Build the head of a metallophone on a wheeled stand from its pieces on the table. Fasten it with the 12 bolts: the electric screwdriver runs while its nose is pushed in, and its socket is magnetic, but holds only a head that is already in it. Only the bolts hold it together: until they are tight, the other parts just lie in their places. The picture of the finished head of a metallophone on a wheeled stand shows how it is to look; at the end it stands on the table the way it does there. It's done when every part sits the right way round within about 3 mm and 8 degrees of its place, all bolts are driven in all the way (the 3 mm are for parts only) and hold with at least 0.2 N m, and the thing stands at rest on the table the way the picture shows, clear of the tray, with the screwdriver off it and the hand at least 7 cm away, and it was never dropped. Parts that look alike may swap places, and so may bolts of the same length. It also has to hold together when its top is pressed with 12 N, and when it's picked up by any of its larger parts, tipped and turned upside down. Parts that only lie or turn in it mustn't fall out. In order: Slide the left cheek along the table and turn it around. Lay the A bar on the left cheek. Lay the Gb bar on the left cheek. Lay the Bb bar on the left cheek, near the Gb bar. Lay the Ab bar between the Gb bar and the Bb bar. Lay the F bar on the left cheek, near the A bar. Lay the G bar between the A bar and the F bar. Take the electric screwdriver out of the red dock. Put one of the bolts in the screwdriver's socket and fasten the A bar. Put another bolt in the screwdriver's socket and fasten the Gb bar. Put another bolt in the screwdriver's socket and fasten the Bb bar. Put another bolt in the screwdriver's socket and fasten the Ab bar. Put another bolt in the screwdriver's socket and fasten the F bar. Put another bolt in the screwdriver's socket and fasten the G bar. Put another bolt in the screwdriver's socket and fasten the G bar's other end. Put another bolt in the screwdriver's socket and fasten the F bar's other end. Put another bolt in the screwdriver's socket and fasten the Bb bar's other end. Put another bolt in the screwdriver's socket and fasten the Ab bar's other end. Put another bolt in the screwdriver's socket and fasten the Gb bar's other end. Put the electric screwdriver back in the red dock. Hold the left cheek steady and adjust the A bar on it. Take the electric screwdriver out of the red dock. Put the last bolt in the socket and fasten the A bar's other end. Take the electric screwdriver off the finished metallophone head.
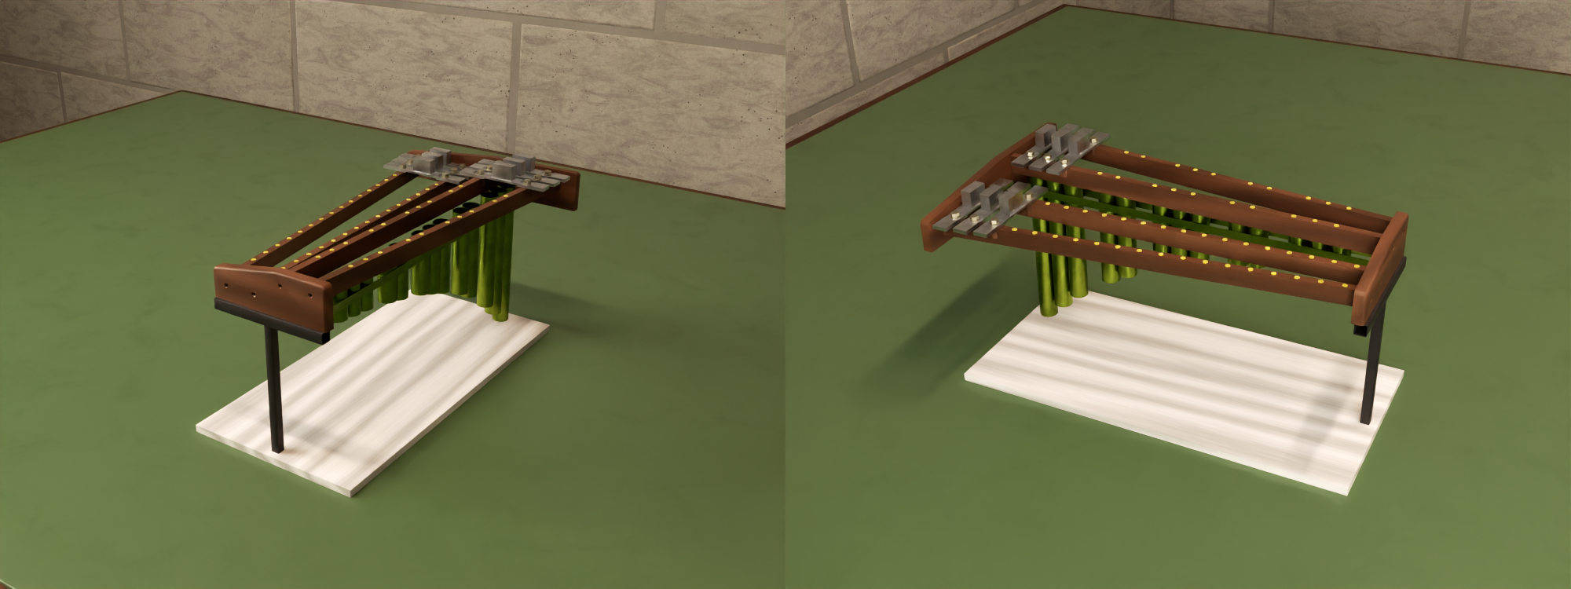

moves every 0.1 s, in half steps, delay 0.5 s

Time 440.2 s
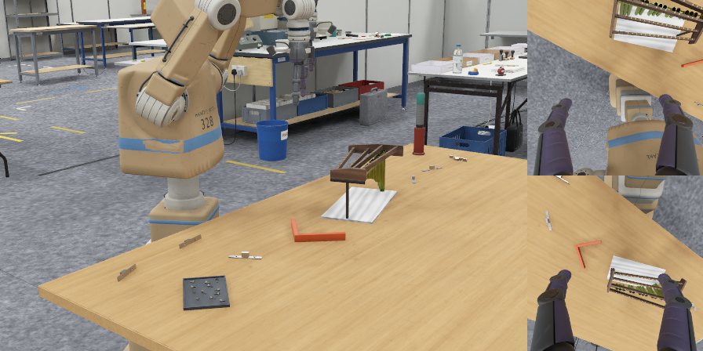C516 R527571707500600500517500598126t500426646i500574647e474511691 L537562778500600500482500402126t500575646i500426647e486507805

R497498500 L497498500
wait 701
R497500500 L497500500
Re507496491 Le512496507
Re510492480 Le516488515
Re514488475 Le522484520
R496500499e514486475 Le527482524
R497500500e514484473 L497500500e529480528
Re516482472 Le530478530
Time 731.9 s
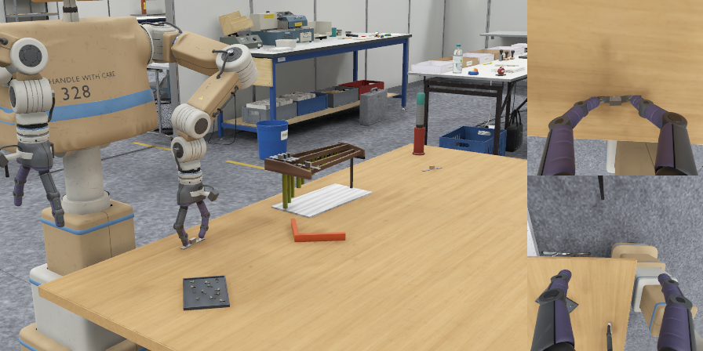C516 R388604575492600506423490563126t500426646i500574647e347509559 L455650659500600499444499417046t500531646i500469647e486546688

hold
hold
hold
hold
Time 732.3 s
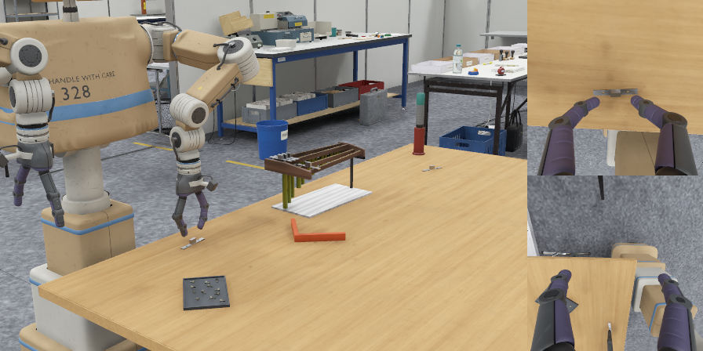C516 R388604575492600506423490563126t500426646i500574647e347509559 L455646659500600499444499417046t500531646i500469647e487543688

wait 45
L499504504
L499520504500502500500
L498534503
L498532503
L499522502
L500510503
hold
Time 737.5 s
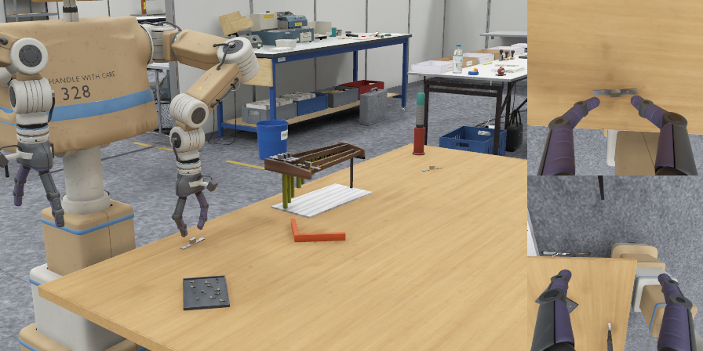C516 R388604575492600506423490563126t500426646i500574647e347509559 L454648659500600499444499417046t500531646i500469647e486545688

hold
hold
hold
hold
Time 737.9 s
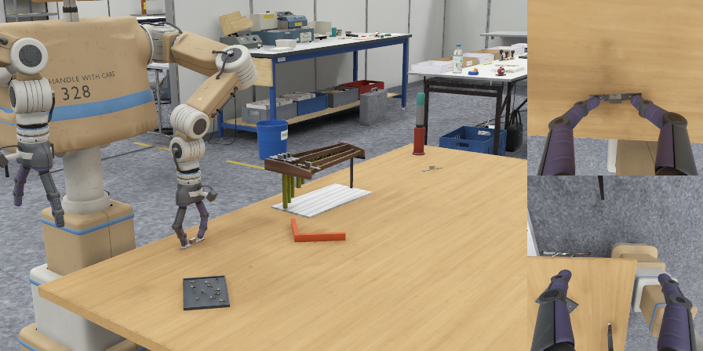C516 R388604575492600506423490563126t500426646i500574647e347509559 L454653659500600500443500418045t500531646i500469646e485549687

L499498502
L499496502i500499501
L500494503
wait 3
L499498502t500496500i500506499
hold
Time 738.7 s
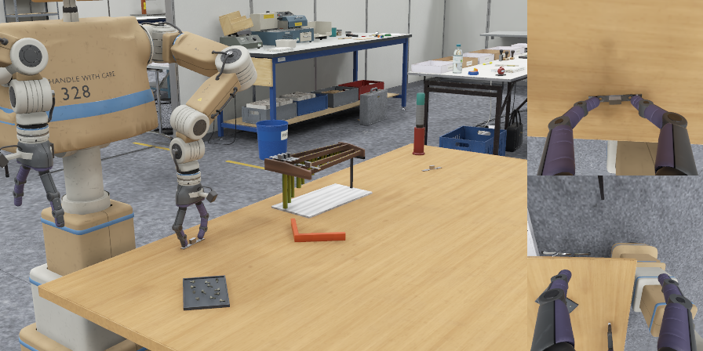C516 R388604574492600506423490563126t500426646i500574647e347509559 L454653659500600499443500418046t500531646i500469647e485549687

Lt500496500
Lt500496500i500505500
Lt500496500i500504500
Lt500496500i500504500
Lt500496500i500504500
